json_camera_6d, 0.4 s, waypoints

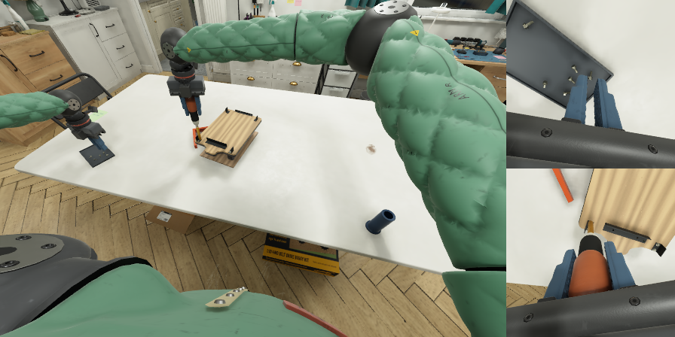R -222 -211 678, -3 66 75, 99 -6 9, 34. L -660 -94 797, -1 65 76, 97 19 -15, 11. Camera 601, 1 -65 -76
{"right": {"position": [-0.222, -0.211, 0.678], "rotation": [-0.103, -0.748, 0.656, 0.994, -0.060, 0.088], "gripper": 0.034}, "left": {"position": [-0.660, -0.094, 0.797], "rotation": [0.242, -0.737, 0.631, 0.970, 0.190, -0.149], "gripper": 0.011}}

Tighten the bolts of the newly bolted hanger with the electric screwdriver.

{"right": {"position": [-0.222, -0.215, 0.673], "rotation": [-0.114, -0.747, 0.655, 0.993, -0.068, 0.094], "gripper": 0.000}, "left": {"position": [-0.660, -0.095, 0.796], "rotation": [0.241, -0.737, 0.631, 0.970, 0.190, -0.149], "gripper": 0.011}}
